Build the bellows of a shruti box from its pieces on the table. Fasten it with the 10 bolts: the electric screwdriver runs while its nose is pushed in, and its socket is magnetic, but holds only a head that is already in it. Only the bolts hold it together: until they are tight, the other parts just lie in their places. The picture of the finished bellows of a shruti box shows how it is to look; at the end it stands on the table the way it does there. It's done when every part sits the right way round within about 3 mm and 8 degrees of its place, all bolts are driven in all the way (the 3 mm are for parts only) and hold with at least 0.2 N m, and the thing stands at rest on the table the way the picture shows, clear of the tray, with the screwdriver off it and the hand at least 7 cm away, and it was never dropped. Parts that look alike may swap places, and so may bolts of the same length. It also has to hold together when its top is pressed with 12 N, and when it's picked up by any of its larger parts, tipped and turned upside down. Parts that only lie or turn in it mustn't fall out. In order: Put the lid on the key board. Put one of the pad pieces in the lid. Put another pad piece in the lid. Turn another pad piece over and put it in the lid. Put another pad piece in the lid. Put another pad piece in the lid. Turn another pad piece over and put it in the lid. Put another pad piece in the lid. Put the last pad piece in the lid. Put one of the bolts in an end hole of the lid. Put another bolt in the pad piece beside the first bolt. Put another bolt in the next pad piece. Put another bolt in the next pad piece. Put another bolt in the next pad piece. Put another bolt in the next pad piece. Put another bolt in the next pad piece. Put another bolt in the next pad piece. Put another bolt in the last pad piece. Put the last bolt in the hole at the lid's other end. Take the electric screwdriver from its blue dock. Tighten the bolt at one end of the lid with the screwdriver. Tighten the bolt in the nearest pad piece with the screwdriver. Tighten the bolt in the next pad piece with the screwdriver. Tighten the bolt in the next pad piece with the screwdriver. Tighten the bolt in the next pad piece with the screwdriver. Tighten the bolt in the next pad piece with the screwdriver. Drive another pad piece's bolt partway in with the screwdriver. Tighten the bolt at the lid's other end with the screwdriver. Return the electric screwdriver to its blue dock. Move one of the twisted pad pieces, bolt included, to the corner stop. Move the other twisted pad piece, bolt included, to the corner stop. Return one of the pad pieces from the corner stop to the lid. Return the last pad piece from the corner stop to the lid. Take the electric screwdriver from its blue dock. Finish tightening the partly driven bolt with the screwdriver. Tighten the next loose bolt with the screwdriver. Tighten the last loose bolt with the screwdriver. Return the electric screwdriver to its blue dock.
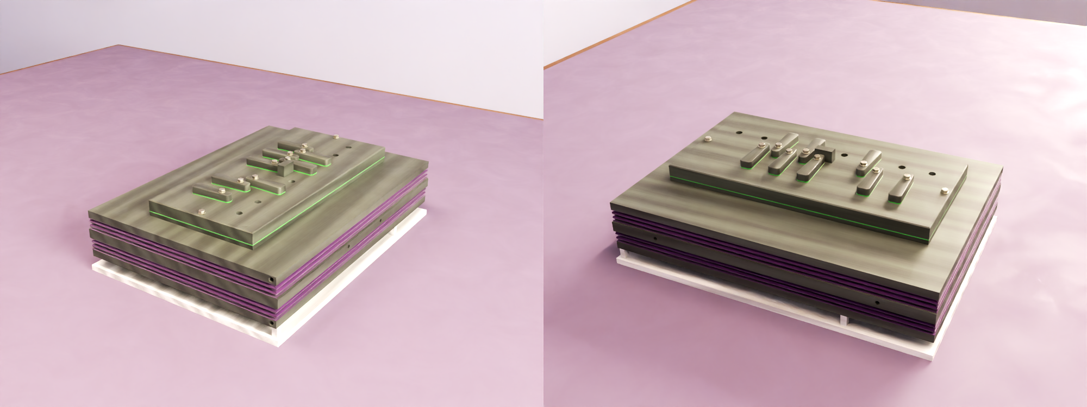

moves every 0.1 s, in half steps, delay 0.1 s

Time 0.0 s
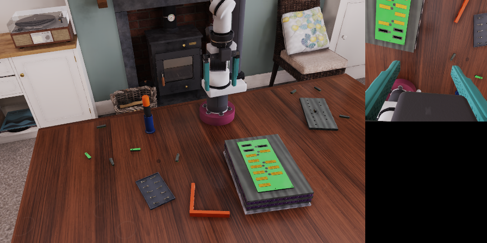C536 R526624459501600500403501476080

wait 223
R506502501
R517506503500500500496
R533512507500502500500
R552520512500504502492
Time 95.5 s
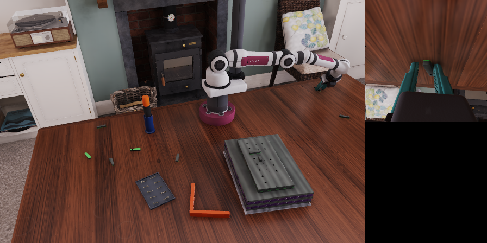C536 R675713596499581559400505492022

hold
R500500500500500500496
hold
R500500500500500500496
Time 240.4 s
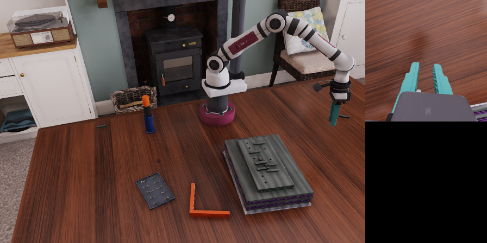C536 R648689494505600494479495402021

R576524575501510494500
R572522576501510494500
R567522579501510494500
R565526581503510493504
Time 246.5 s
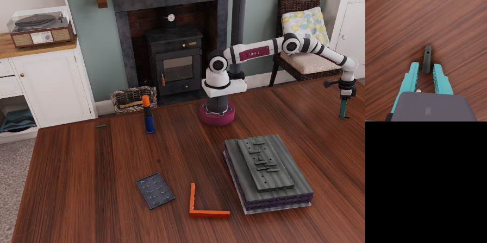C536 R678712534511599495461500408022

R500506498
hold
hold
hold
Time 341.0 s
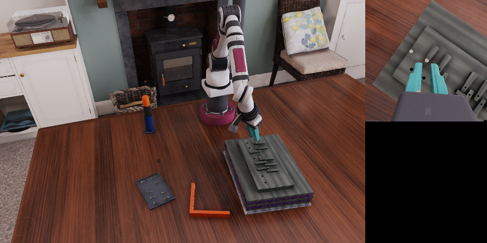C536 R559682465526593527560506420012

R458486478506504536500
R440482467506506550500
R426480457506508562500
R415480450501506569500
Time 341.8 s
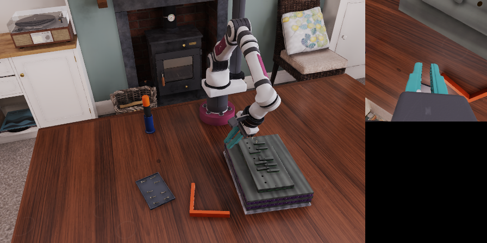C536 R525676446450583522530541414012

R392518444470484555500
R399528449467480546500
R406534454465476536500
R412538457466474528500
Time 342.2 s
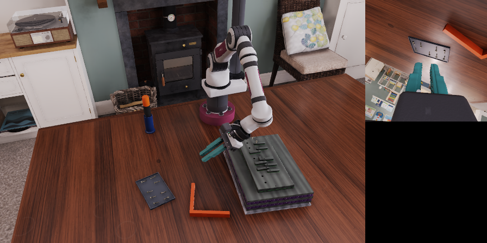C536 R503681435423564496529530409012

R417544462469472519500
R422550468469470511500
R427556473472470504500
R435558476476472500500
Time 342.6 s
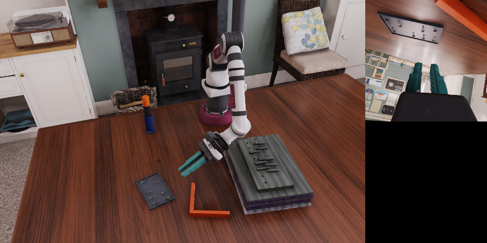C536 R485692427421552467545513412012

R446560478481474495500
R459556484487480494500
R470546490491486495500
R483534495493490497500
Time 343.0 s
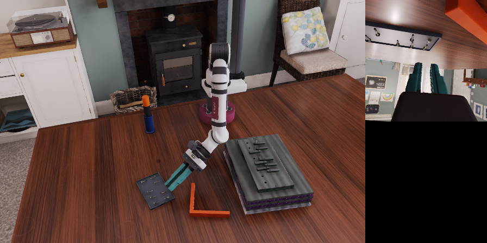C536 R476703423428550451557502418012

R492522499
R498512500
hold
R500502500
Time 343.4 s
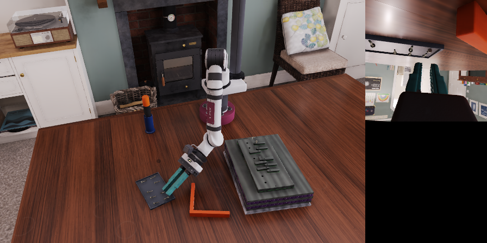C536 R475706422430550449559501419012

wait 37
R500502500
R500506500
R502510500
R502514500
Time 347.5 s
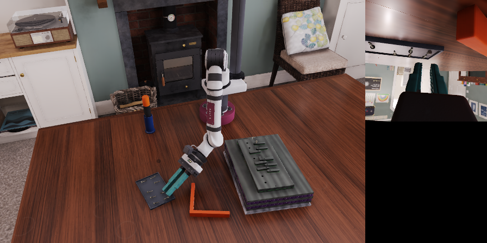C536 R475707422430550449559501419012

R502516498
R502514498
R502510500
R502506500
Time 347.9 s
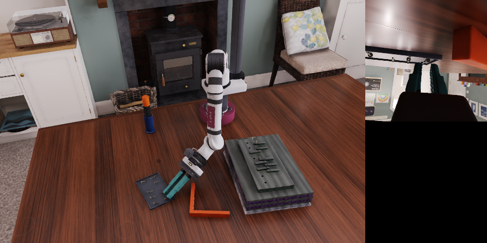C536 R475710422430550449559501419012

R500502500500500500497
R500500500500500500506
R498500502
R498500502500500500515
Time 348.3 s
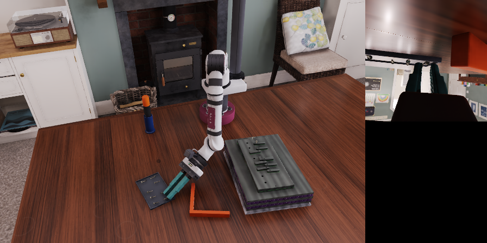C536 R475711422430550449559501419008

R498498502
R498500502
R498502500500500500494
R500504500
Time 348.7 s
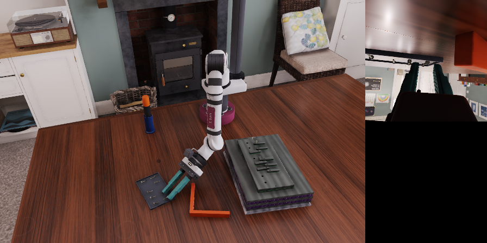C536 R475711422430549449559501419023

R502506500
R500506502
R499506504502500500491
R499506504
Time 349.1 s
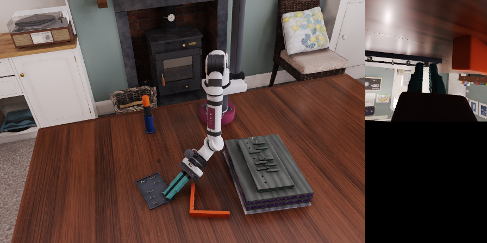C536 R475711422430549448560500420006

hold
hold
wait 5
R498506502502502498515
R498506502502502498504
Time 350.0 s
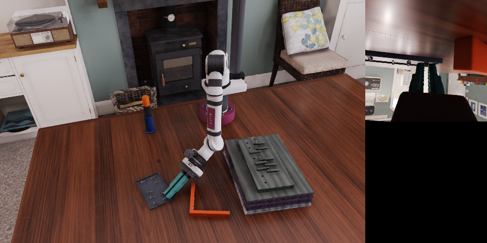C536 R475711422430549448559500420006

hold
R502500500
hold
R498500500
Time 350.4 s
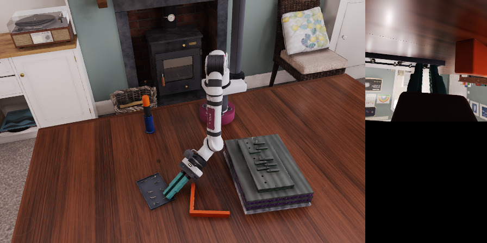C536 R475711423430550449559500419009

R500504500
R500504500
hold
R500502500500500500491
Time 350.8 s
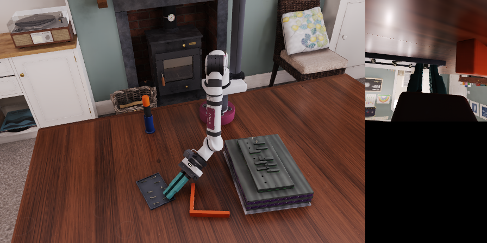C536 R475712423430550449559500419009

hold
hold
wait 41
R500500500
R500494500
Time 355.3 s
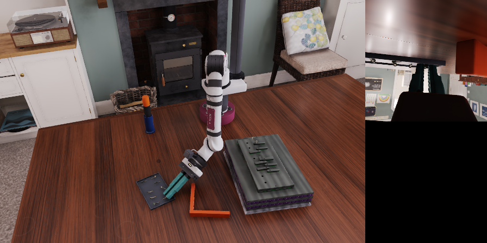C536 R475712423430550449559500419006

R504484501
R513470504503504504500
R521456507507510505500
R532446511511516506500
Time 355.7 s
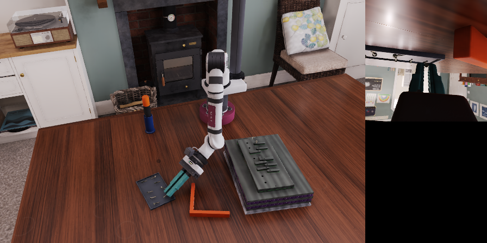C536 R477705424427550453556503417006

R545440517513522506500
R558436521517526505500
R568436524521530503500
R575438527524532498500
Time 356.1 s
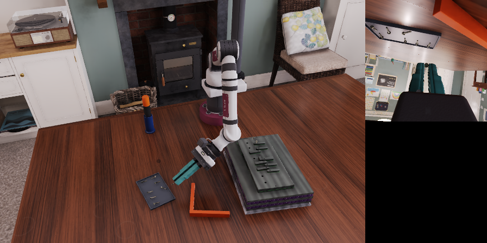C536 R487693427420551469543514411006

R580442530527530492500
R586446535530528483500
R589456541533528475500
R593466540531524467500
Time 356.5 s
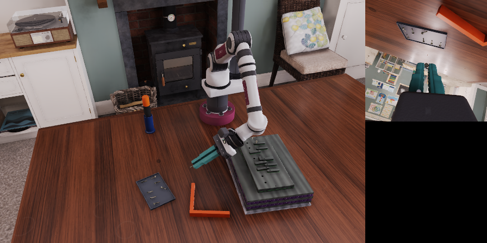C536 R505681434421561497526529408006

R597474540532520457500
R599480539530516449500
R600488541525512441500
R596496544520506436500
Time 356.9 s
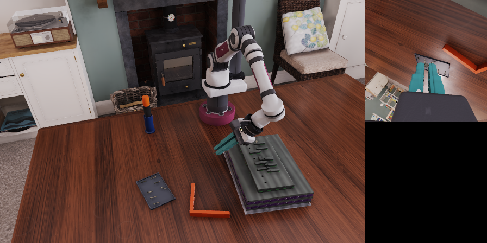C536 R527676443445581521527541413006

R594502544516500431500
R592508542509496430500
R587512539503494431500
R580514536497492432500
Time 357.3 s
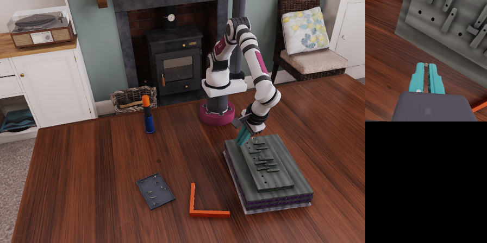C536 R547677453489595529547531417006

R569518530494492438500
R554522522495492452500
R536524513495494468500
R519524507495498483500
